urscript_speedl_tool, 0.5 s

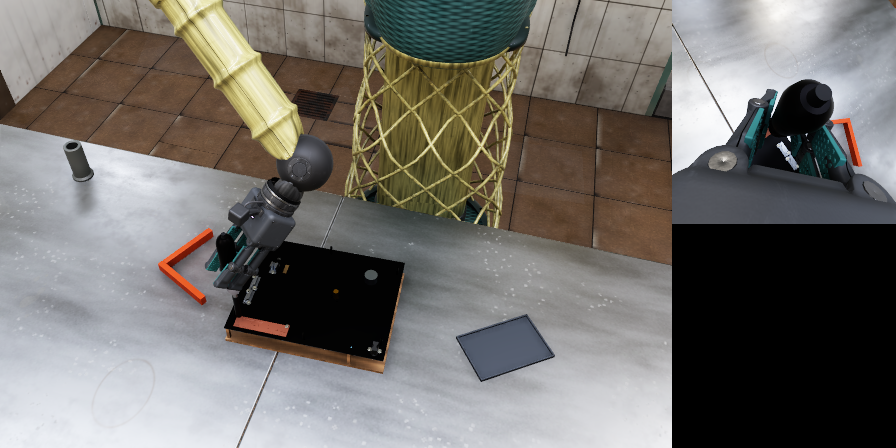R -182 825 673, -57 76 -30, -46 0 89, 29. Base. Camera 1762, 0 73 69, 100 0 0

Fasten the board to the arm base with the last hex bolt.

speedl(in_tool([-0.005, 0.000, 0.006, 0.00, 0.00, 0.00]), a=5)
rq_move(211)
set_base([0.000, 0.000, 0.000])
